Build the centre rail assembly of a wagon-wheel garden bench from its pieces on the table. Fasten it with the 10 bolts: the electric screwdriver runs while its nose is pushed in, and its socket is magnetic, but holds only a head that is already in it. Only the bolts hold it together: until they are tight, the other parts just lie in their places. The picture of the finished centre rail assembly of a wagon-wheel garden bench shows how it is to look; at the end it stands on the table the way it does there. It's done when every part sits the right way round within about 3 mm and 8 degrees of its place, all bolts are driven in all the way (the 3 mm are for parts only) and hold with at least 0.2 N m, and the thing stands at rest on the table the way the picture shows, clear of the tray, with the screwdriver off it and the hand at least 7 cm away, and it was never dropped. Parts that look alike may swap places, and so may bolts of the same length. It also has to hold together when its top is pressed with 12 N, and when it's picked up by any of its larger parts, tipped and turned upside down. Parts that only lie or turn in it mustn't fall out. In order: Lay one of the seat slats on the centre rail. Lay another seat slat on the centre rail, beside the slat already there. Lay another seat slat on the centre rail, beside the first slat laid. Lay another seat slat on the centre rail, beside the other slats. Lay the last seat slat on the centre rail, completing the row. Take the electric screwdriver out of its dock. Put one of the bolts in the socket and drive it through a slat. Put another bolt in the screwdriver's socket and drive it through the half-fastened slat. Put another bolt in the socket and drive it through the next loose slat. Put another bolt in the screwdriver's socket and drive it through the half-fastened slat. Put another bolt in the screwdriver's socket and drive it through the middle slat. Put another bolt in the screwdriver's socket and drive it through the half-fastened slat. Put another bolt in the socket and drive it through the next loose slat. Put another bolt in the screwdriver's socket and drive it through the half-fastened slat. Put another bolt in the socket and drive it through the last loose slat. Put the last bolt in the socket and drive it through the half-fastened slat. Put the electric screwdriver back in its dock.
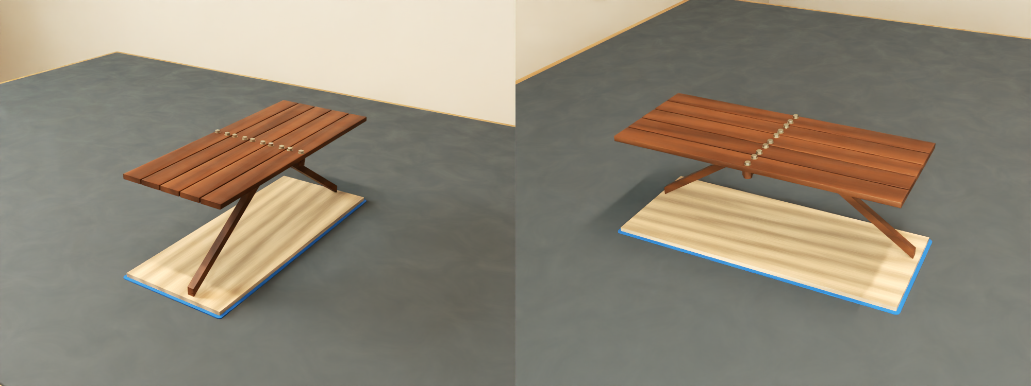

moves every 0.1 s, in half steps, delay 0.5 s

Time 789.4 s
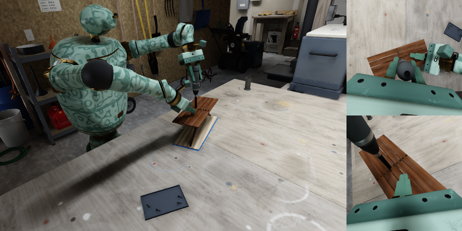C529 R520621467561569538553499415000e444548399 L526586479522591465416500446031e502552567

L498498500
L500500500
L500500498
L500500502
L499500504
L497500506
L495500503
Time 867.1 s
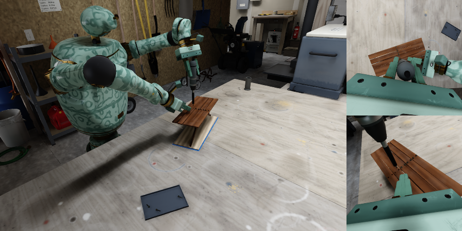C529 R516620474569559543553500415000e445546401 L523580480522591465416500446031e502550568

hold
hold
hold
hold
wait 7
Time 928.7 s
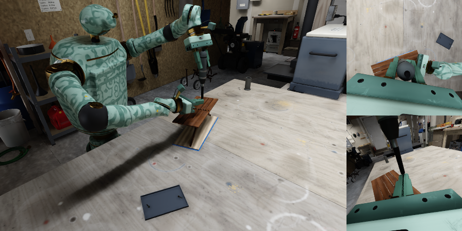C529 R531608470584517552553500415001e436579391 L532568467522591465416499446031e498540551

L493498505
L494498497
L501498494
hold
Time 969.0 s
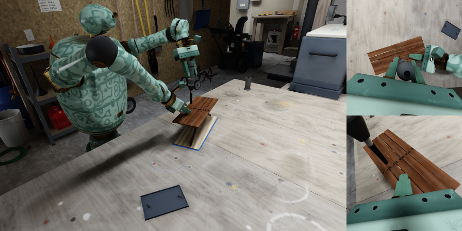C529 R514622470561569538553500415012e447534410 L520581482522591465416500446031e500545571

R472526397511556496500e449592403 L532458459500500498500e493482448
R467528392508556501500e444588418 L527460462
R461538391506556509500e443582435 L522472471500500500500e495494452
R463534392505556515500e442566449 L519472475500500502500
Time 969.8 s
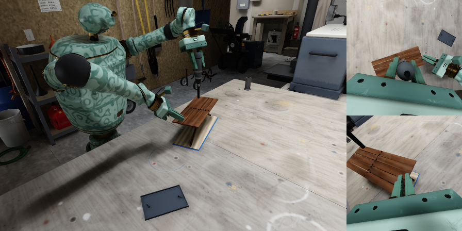C529 R505619445575565512511506401006e430544388 L528569472524591465416501446031e499540558

R453536404515542539500e466510486
R452534406517538542500
R455534404520534544500
R459528405525530543500
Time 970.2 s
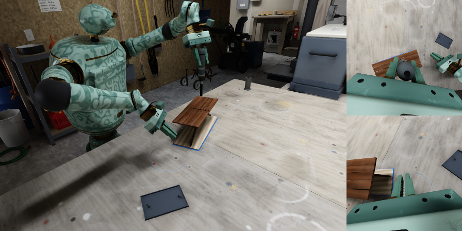C529 R496627422565575487471509405008e418555379 L531565468522591465416500446031e497538551

R458526407527526540500
R457528411532522536500
R456526417533520532500
R457522427531516528500
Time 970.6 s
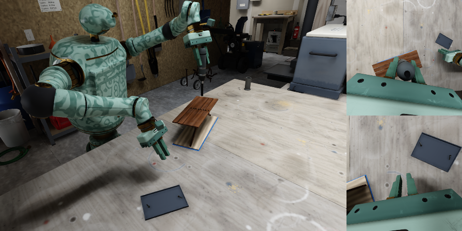C529 R486635401535592480441505419014e411556376 L532565467522591465416500446031e497538551

R467516445525512521500
R480510464516508513500
R491506482507504507500
hold
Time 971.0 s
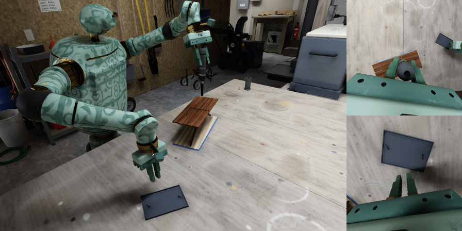C529 R477641381504600496426500433014e409558375 L532565467522591465416500446031e497538551

hold
hold
hold
hold
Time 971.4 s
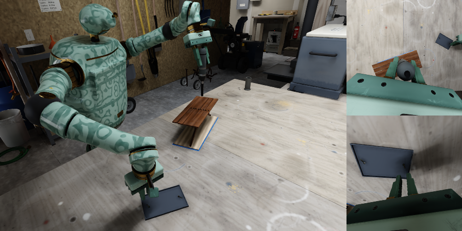C529 R470645369488598516420500440014e412563375 L532565467522591465416500446031e497538551

hold
hold
hold
hold
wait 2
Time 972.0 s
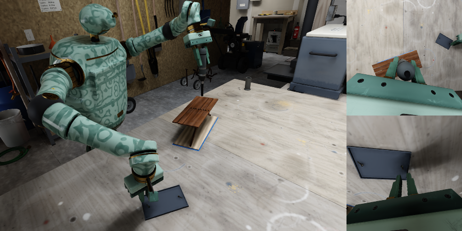C529 R470646368487598516420499441014e413563376 L532565467522591465416500446031e497538551

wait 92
R498500500502500500497
R500508500509500506507
R502516498516500511505
R504520501518500513500e543542520
R502522502514500511500
R498522502509500508500
R500516500e514526513
R500510502
hold
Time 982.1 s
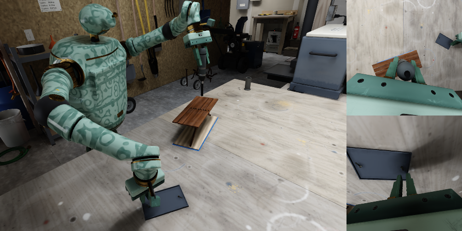C529 R470648368483596523419500441009e417566377 L532565467522591465416500446031e497538551

hold
hold
hold
R498498500
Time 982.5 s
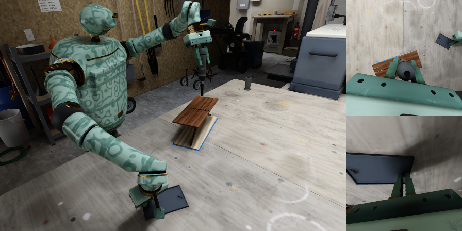C529 R470652368477593530419499441007e423574381 L532565467522591465416500446031e497538551

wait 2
R500500500
R500502500
R500504500
R498498500
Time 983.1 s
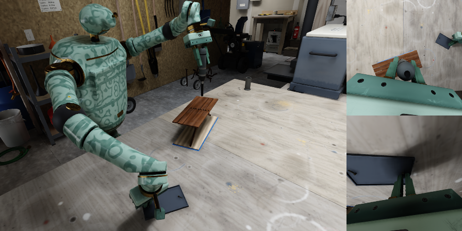C529 R470653368477593530419499441007e423574381 L532565467522591465416500446031e497538551

hold
hold
hold
R500498502
hold
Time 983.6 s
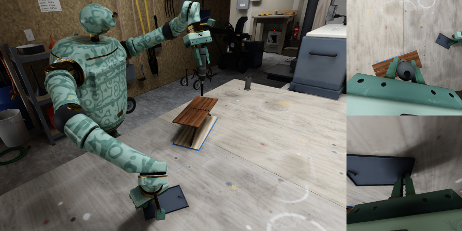C529 R470653368477593530419499441007e423575381 L532565468522591465416500446031e497538551

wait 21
R498498500500500500503
R498498500500500500503
R500498498498500498497
R503498492495500495500
R506498489489500492500
R508500489486500489500
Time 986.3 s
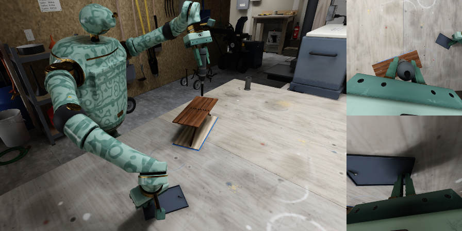C529 R470653368477593530419499441007e423575381 L532565467522591465416500446031e497538551

R506502489482500489500
R506502491480500486500
R506500491481500484500
R503498496481500484500
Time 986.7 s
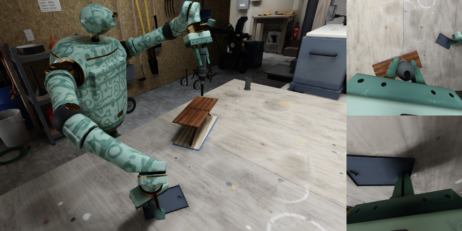C529 R471653367479593528419500441003e422574381 L532565467522591465416500446031e497538551

R498498500482500487500
R498500502482500487500
R500500500486500489500
hold
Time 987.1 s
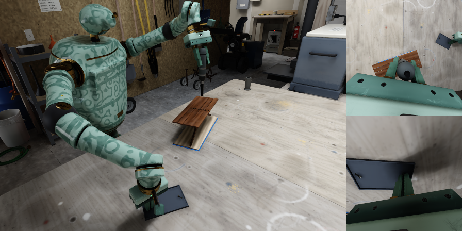C529 R473653365487598516419499441003e417572378 L532565467522591465416500446031e497538551

hold
hold
R498498502
hold
